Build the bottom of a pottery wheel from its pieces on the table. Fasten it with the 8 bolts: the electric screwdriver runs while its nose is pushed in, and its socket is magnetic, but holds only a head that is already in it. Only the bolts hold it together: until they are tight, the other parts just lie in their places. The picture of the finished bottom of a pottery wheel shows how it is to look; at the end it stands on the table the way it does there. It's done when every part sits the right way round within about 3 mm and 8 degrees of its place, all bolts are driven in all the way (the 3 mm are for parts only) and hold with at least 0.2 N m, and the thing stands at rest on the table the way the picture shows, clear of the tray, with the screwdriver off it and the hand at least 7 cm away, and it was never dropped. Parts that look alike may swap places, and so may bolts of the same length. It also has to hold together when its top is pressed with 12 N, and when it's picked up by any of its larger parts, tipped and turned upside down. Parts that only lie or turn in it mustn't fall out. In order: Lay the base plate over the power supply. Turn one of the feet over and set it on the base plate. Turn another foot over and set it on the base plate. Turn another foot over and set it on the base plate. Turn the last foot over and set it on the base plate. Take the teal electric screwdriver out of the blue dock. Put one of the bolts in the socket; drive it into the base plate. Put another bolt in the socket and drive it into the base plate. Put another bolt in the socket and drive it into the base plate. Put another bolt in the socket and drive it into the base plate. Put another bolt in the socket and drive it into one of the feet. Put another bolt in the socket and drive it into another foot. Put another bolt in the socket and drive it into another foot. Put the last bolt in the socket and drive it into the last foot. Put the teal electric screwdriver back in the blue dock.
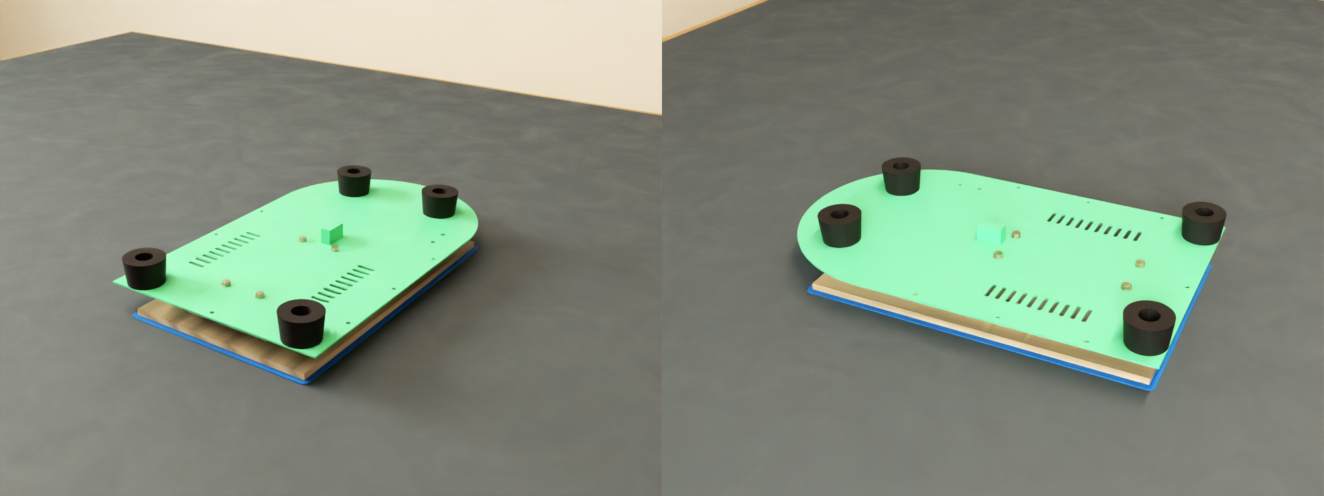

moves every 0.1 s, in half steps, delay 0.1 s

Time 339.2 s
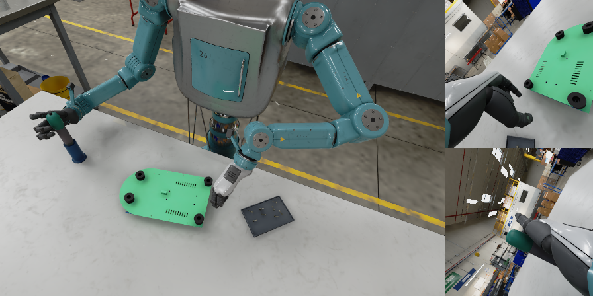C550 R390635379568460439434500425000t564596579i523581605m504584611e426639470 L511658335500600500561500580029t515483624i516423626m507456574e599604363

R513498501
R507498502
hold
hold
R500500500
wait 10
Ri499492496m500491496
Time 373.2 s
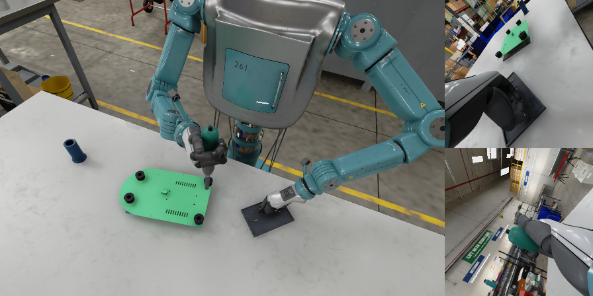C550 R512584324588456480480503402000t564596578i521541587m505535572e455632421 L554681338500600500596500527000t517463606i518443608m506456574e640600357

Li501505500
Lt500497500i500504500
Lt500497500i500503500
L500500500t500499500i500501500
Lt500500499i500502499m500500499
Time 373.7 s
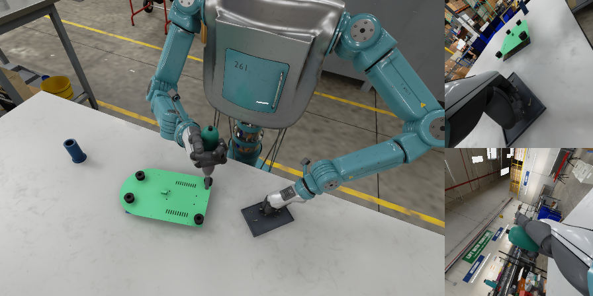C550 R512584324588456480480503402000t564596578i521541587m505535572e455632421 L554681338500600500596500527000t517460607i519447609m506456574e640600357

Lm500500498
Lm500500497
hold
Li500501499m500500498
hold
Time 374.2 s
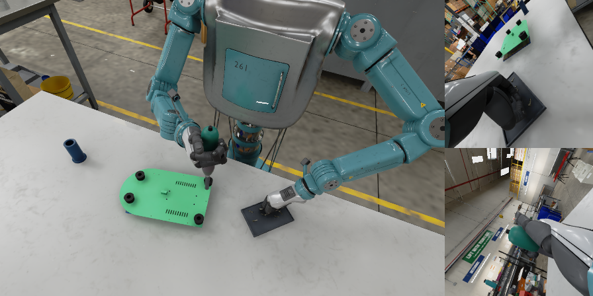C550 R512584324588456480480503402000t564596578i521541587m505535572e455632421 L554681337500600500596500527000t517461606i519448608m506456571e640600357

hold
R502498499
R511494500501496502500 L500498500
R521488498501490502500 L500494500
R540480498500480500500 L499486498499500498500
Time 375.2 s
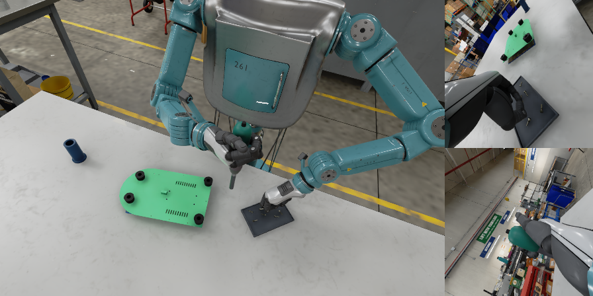C550 R530577324590456506508504400000t564596578i521541587m505535572e463626408 L550672334506599486596498528000t517461606i519448608m506456570e638600356

R513492499501494502500 L443446464450492481500
R504496500 L440448461448492481500
L441450465445494480500
L441450469445494478500
L439450474446494478500e397526477
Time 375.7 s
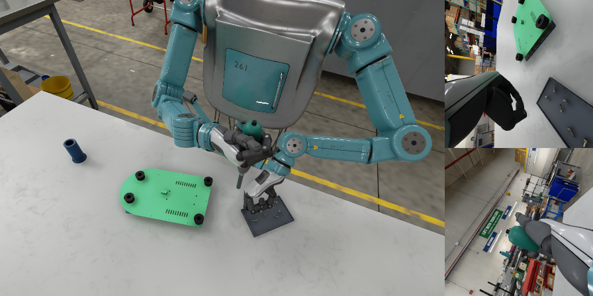C550 R531576324589456508511504401000t564596578i521541587m505535572e463626407 L536658323524579444593497536000t517461606i519448608m506456570e619610350

L436452478446494478500
L436450484445494478500
L439450491447494480500t501499500
L442456499452494480500
L448462503457494482500
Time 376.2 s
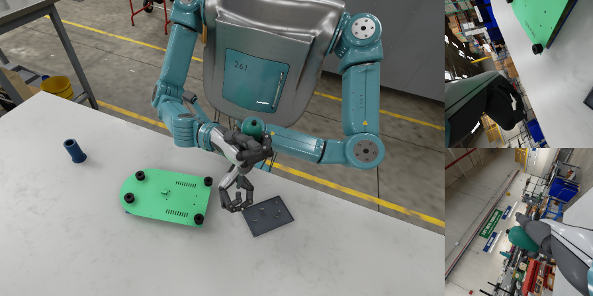C550 R531576324589456508511504401000t564596578i521541587m505535572e463626407 L520643318540539417590498543000t518461606i519448608m506456570e592614348

L459474505467496487500
L474482504478498493500
L488492502490500495500
L496498501
hold
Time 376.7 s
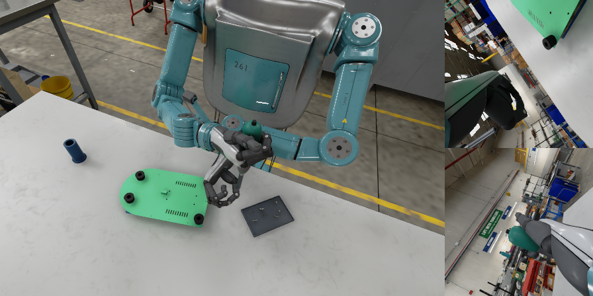C550 R531576324589456508511504401000t564596578i521541587m505535572e463626407 L514638318544521413589499545000t518461606i519448608m506456570e582614349

hold
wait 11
Lt499499499
hold
hold
hold
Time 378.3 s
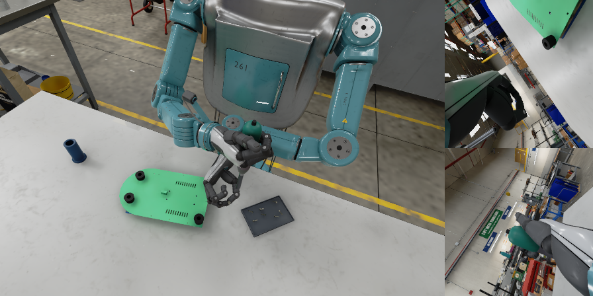C550 R531576324589456508511504401000t564596578i521541587m505535572e463626407 L514638318544522413589499545000t517461606i519448608m506456570e582614349

hold
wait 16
Lt501499500
R500500500
R496504501498496501500 L500500500499500503500
R494508500498492501500 L500500500500500504500
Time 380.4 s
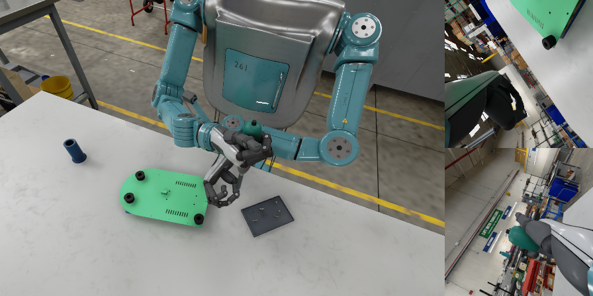C550 R531576324589456508511504401000t564596578i521541587m505535572e464626407 L514638318544522413590500545000t518461606i519448608m506456570e582615349

R489514500501486502500 L500500500502500506500e501496497
R485518501501482502500 L500498500503500507500
R480522503500480500500
R480524503500478500500 L501500502501500504500
R484522502500478500500
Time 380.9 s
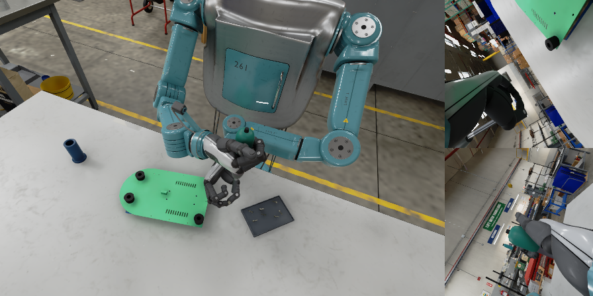C550 R527581325587456521526504403000t565596578i521541587m505535572e465625405 L514638318543525413589503545000t518461606i519448608m506456570e583614349

R490520502498478501500
R496518501499478503500
R500514500501480502500
R501510497500486500500
R501506497498490501500
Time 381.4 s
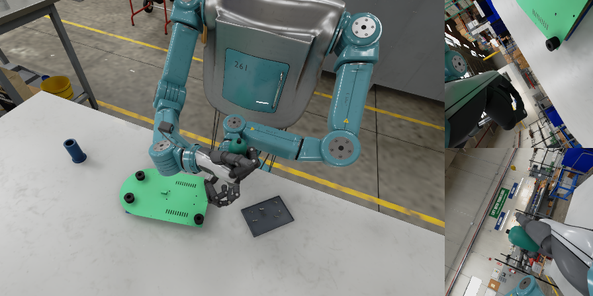C550 R525586326581455538544504410000t565596578i521541587m505535572e467620400 L514638319542525413589504545000t518461606i519448608m506456570e583614349

hold
hold
hold
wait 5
Lt500499499
hold
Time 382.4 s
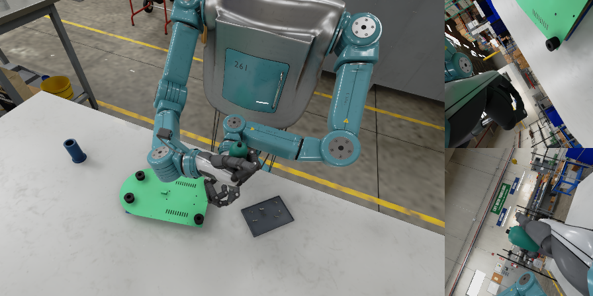C550 R525587326580456540546504411000t565596578i521541587m505535572e467619399 L514638319542525413589504545000t518461606i519448608m506456570e583614349

hold
hold
hold
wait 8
L499496498500496500500
L499494498499494498500
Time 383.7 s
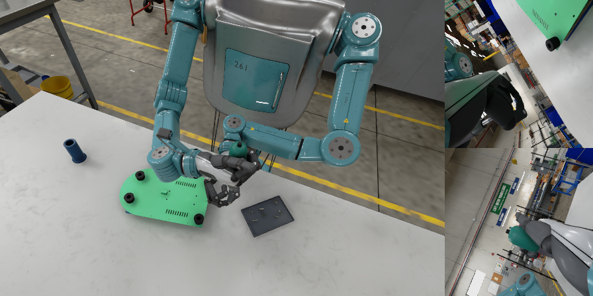C550 R525587326580456540546504411000t565596578i521541587m505535572e467619399 L514638318543525413589504546000t518461606i519448608m506456570e582614349

L497492499499494498500
L499492498500494500500
L499494498
L499496498
L499496498
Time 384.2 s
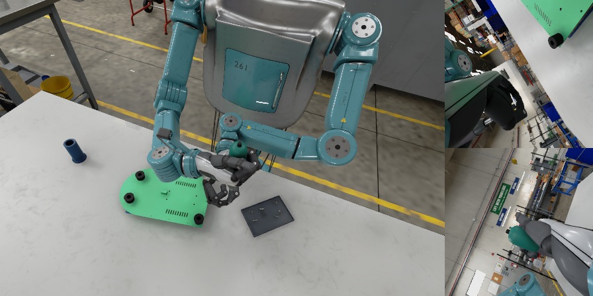C550 R525587326580456540546504411000t565596578i521541587m505535572e467619399 L514637318547525415587503549000t518461606i519448608m506456570e580614349

L500496500
hold
L503498501
L501498502
L499498503
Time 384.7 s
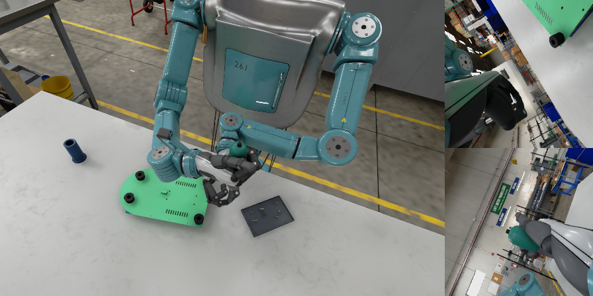C550 R525587326580456540546504411000t565596578i521541587m505535572e467619399 L514636318547525415587503549000t518461606i519448608m506456570e581614349

L496498501
L497498499
L501498497
hold
L501498504
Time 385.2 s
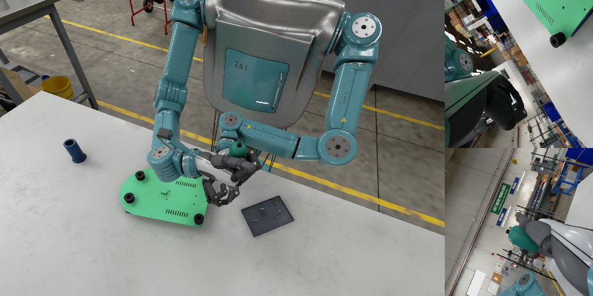C550 R525587326580456540546504411000t565596578i521541587m505535572e467619399 L514636318547525415587503549000t518461606i519448608m506456570e580614349

hold
L499498503
hold
L500498500
hold
L500502500
L500506500
